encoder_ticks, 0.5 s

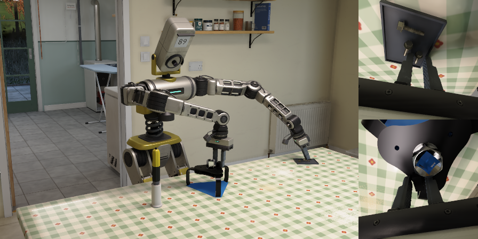R joints 94 14 -108 86 -84 73 -38, 455 -25 108, 0 -1 -100, -95 -30 1, 24. L joints 85 62 -122 59 -98 44 63, 500 595 25, 25 34 -91, -80 60 0, 19. Torso joints 390. Base. Camera 1661 -1254 703, -75 62 -23, 64 77 0
3120,2209,814,3024,1087,2884,1621,24,3018,2751,663,2725,933,2547,2765,19,390,0,0,2048

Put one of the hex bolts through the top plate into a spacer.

3119,2208,814,3022,1088,2885,1620,24,3007,2745,664,2715,937,2538,2764,0,390,0,0,2048
